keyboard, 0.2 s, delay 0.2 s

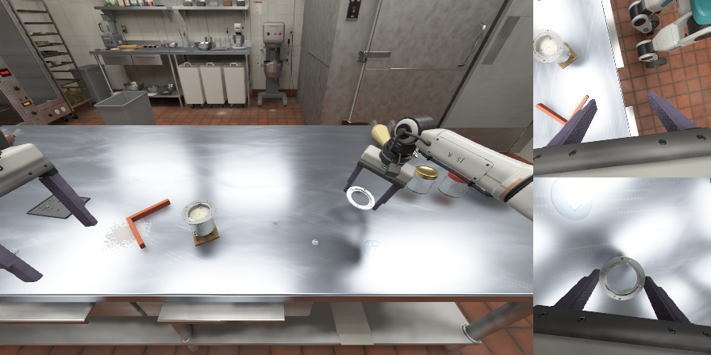R 305 447 483, -12 97 19, -76 -21 61, 90. L -363 313 215, 21 98 -8, -7 -6 -100, 103. Base. Head 0 37. Camera 503, 0 61 79, 100 0 0

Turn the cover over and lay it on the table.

R> a32 r20 s29 i3 q1 j11 x2 L> d46 r9 w7 k4 l10
